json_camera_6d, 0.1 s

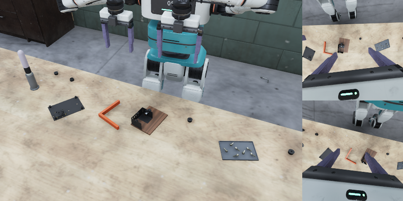R -142 -241 1168, 0 73 69, 94 23 -24, 103. L 102 -170 1004, 0 73 68, 96 20 -21, 128. Base. Camera 918, -1 -73 -68
{"right": {"position": [-0.142, -0.241, 1.168], "rotation": [0.331, -0.649, 0.685, 0.944, 0.225, -0.242], "gripper": 0.103}, "left": {"position": [0.102, -0.170, 1.004], "rotation": [0.288, -0.655, 0.699, 0.958, 0.196, -0.210], "gripper": 0.128}, "base": [0.000, 0.000, 0.000]}

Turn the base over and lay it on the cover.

{"right": {"position": [-0.177, -0.212, 1.174], "rotation": [0.404, -0.629, 0.664, 0.915, 0.275, -0.296], "gripper": 0.063}, "left": {"position": [0.101, -0.170, 1.004], "rotation": [0.288, -0.655, 0.699, 0.958, 0.196, -0.211], "gripper": 0.128}, "base": [0.000, 0.000, 0.000]}
